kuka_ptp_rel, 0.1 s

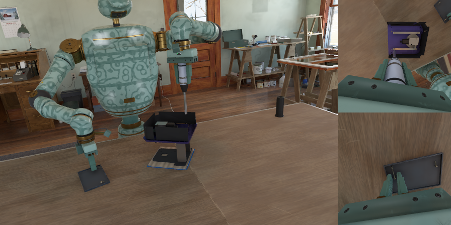R joints 53 34 -66 84 87 -100 -29, 487 -213 22, 0 0 -100, 97 24 0, 14. L joints 102 38 -84 92 136 -122 52, 516 196 330, 1 -1 -100, -70 -71 0, 36. Torso joints 342. Base. Camera 1404 -89 537, -91 22 -34, 27 96 -9

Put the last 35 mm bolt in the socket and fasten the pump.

R: PTP_REL {A1 -0.01, A2 0.08, A3 -0.12, A4 0.70, A5 0.13, A6 -0.34, A7 0.74}
L: GRIP(26.4)
